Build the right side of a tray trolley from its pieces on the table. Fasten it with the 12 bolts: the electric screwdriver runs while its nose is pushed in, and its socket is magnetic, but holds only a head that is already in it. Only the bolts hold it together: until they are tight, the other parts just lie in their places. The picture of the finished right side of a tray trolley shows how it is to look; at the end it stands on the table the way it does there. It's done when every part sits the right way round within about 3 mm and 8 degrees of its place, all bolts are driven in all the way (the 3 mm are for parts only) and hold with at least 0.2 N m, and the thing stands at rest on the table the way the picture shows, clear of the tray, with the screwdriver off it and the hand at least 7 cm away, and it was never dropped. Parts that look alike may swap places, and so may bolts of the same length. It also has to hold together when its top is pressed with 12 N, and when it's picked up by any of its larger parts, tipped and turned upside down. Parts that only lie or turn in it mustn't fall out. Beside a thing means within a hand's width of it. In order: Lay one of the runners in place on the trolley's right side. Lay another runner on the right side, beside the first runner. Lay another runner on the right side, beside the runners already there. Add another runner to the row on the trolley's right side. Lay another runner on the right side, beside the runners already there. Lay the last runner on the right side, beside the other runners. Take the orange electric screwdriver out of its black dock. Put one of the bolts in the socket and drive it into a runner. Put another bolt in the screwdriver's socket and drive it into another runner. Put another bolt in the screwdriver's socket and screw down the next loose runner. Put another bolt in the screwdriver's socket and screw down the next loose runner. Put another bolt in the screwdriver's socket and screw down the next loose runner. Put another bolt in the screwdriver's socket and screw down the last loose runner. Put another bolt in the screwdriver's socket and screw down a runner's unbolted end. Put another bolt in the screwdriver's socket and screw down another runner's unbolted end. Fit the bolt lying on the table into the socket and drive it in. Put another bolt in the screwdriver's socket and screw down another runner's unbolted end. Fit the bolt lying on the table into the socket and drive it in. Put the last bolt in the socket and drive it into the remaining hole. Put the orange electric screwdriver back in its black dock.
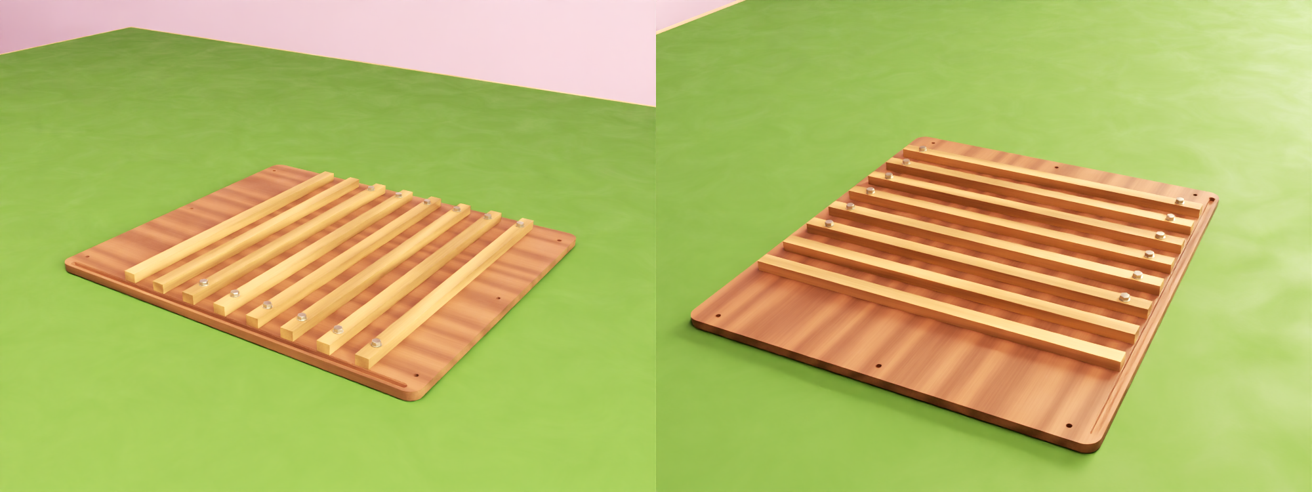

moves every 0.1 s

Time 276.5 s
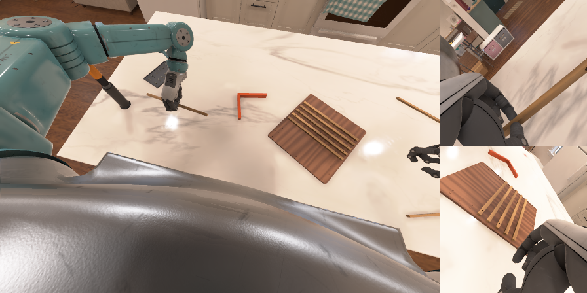C569 R653615274500600500443500582010t517529607i517565608m506543574e630539206 L457619335500600500534499594000t518465606i519446608m506456569e416551318 E515569

hold
B500498498
B501489489
B503474475
B504460462
L504499499500500501500 B505451452
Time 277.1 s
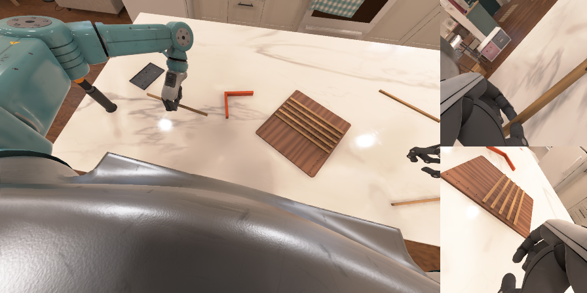C569 R660611277500600499443501582010t517529607i517565608m506543574e637536208 L464616338501600500534499594000t518465606i519446608m506456569e423548320 E515569

B505447449
L499500500 B504449451
B503457459
B503470470
B502486485
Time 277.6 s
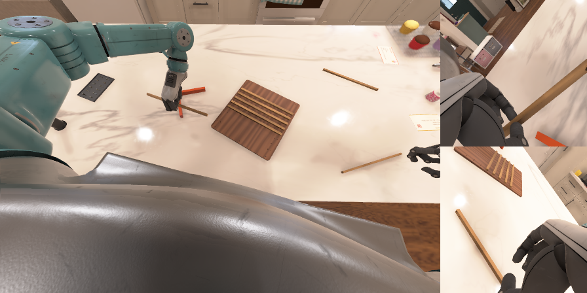C568 R657613277499600500443500582010t517529607i517565608m506543574e633537208 L461617338499600500534500594000t518465606i519446608m506456569e419549321 E514569

B502493492
B506485484
B511470469
B515457456
B517449450
